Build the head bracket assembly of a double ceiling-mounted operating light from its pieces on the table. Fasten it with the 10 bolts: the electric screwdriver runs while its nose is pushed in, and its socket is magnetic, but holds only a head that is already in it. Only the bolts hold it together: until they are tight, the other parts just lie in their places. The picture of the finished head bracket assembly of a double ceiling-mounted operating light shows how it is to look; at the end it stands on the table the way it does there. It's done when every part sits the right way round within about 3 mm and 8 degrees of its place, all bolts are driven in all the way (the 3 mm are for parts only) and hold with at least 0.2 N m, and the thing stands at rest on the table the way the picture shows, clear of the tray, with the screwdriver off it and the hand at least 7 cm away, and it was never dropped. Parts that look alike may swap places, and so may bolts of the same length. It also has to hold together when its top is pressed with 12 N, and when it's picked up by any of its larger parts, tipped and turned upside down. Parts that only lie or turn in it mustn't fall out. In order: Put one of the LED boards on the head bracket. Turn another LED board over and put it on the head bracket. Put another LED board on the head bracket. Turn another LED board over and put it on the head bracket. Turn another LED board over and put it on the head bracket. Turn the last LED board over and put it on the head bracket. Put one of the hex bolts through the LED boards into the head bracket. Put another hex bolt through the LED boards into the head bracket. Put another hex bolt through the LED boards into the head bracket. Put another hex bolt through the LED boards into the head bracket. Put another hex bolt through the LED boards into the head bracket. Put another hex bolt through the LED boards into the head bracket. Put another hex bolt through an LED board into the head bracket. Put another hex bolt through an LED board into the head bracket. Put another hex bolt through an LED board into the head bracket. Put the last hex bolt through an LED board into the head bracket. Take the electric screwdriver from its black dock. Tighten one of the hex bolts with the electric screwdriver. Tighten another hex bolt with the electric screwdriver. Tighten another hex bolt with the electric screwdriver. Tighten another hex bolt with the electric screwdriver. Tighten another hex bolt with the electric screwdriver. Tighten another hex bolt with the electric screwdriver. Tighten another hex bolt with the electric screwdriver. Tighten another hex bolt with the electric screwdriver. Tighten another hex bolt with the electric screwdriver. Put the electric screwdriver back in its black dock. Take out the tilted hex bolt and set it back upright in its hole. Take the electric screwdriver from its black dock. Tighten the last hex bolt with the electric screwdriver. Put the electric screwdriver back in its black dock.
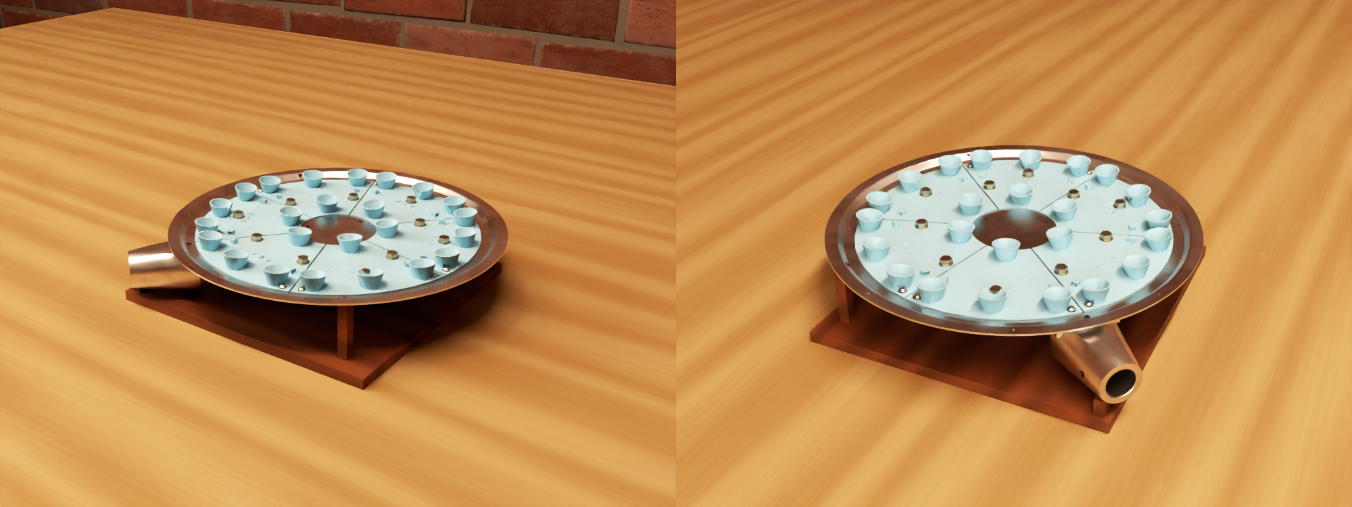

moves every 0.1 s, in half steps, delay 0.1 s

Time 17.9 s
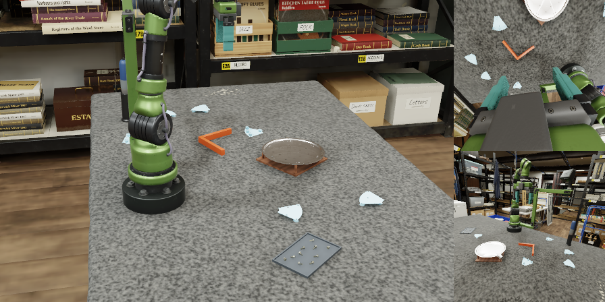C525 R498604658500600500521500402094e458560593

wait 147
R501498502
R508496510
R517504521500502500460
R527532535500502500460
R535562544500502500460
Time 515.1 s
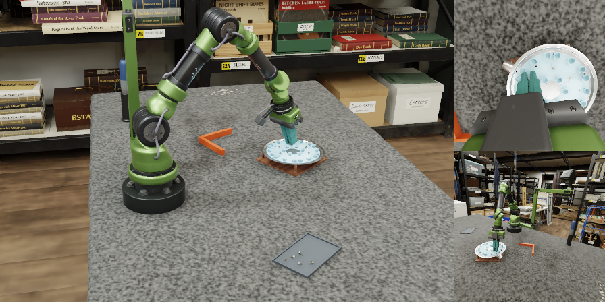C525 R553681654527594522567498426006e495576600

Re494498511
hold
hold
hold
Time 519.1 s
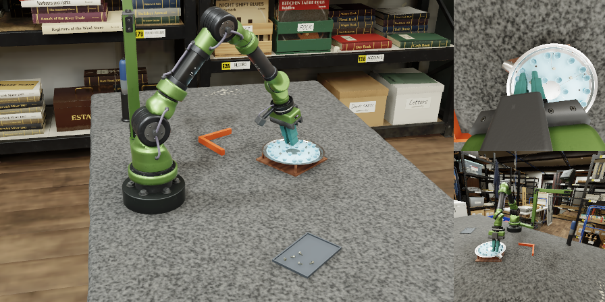C525 R553681654527594522567498426012e495576601

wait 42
R500498500
R500488500
R501476497
R507462486500506500500
R515454468500514500500
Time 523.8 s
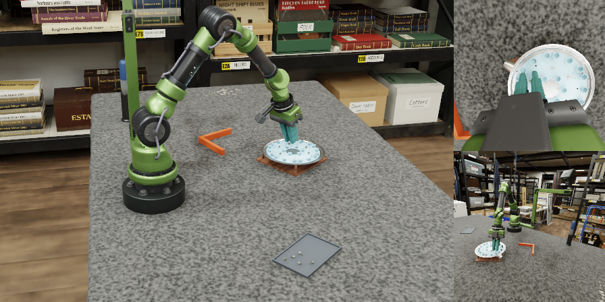C525 R553678654527594522567498426012e493575600

R528454441500526500500
R536462417500536500500
R537474404500542500500
R533484399500544500500
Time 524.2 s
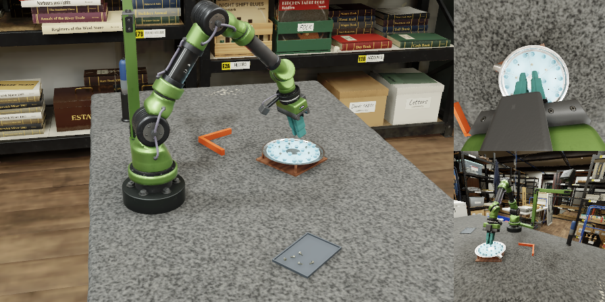C525 R558669642531594517552498415012e488570595

R530490396500544500500
R524492393500544500500
R519492391500546500500
R514492389500546500500
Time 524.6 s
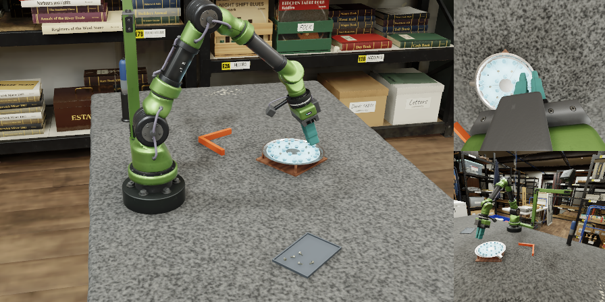C525 R564666619535594507521499402012e485568591

R508496389499544498500
R502500392499544498500
R498502391500546500500
R495502390500546500500
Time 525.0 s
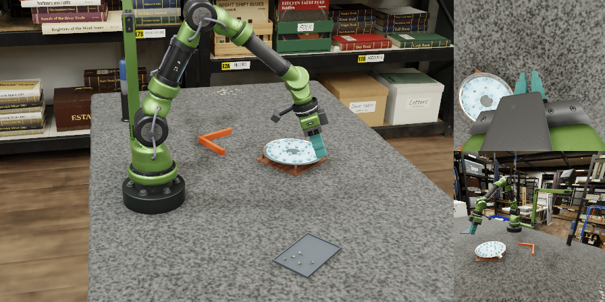C525 R566665595536593495487499401012e483567588

R491504392498546501500
R487506391498546501500
R481508391499546498500
R475508394499546498500
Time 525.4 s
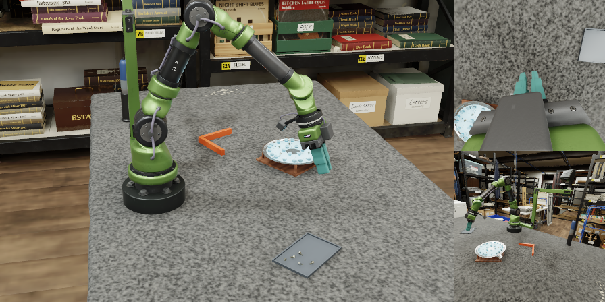C525 R564666572531593483454499411012e483567585

R469506394500546500500
R464506394500546500500
R461508395498546501500
R460512400498546501500
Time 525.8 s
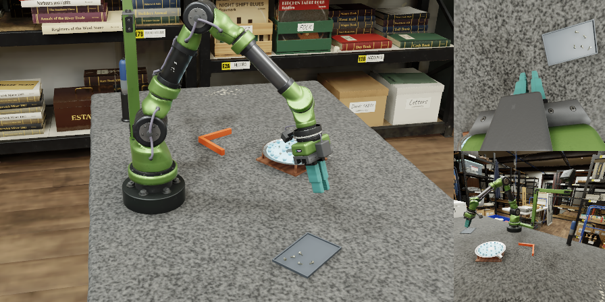C525 R558667548524593473426500433012e484567582

R455514402499546498500
R447518405499546498500
R440526410498546501500
R441532416498546501500
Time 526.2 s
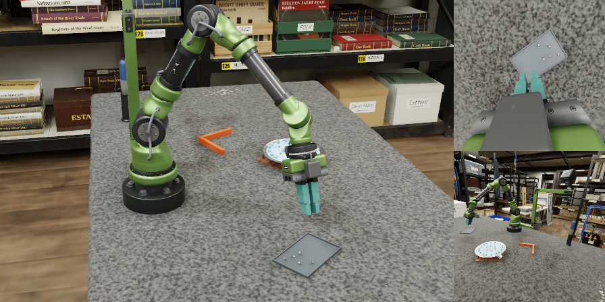C525 R548671527514593466407500462012e488569578

R443540428500542500500
R449546443500534500500
R466546464500520500500
R485538484500510500500
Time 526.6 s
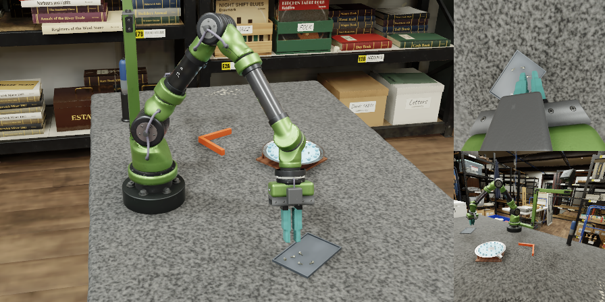C525 R535679511502593463400499492012e494573574

R496520495
R500506500
hold
R500500500
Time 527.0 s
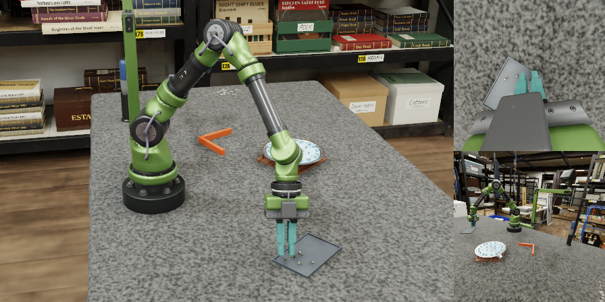C525 R533684509501593463400500497012e497576572

hold
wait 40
R500502500500494500500
R502506499500486500500
R502510499500482500500
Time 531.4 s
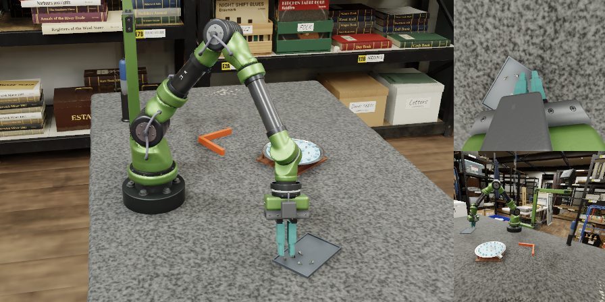C525 R534685508502593463400500493012e497576572

R503510501500482500500
R501510502500488500500
R500510500
R500512500
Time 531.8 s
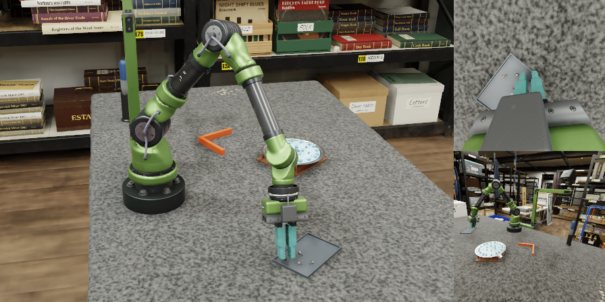C525 R534687509506593464401499483012e497576569

R500510500
R500506500
hold
hold
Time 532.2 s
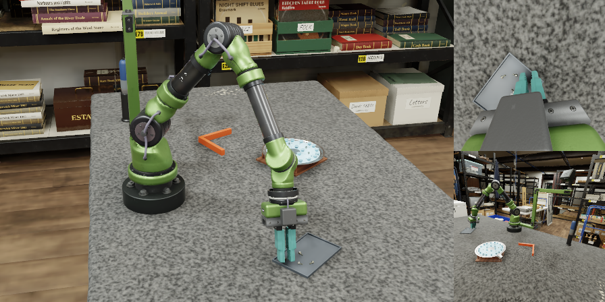C525 R534689509506593464401499483012e498577569

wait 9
R500500500500500500497
hold
hold
hold
hold
R500500500500500500497
hold
